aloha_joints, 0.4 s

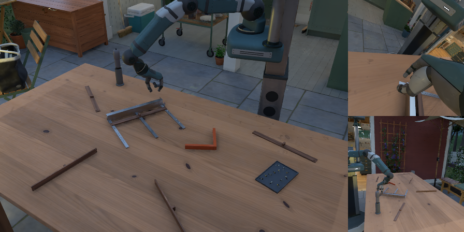R joints -36 74 59 84 -168, 479 279 69, 6 -11 -99, -89 -45 -1, 14, tips 15 26 124, 15 67 126, 6 43 74. Torso joints 711. Base. Camera -59 1645 880, 25 -79 -55, -95 -30 -1
[-0.631, 1.292, 1.036, 1.463, -2.932, 0.15, 0.015, 0.026, 0.124, 0.015, 0.067, 0.126, 0.006, 0.043, 0.074, 0.711, 0.000, 0.000, 0.000]

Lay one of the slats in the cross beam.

[-0.661, 1.295, 1.030, 1.466, -2.929, 0.15, 0.016, 0.026, 0.124, 0.015, 0.068, 0.125, 0.006, 0.043, 0.074, 0.711, 0.070, 0.008, 0.233]
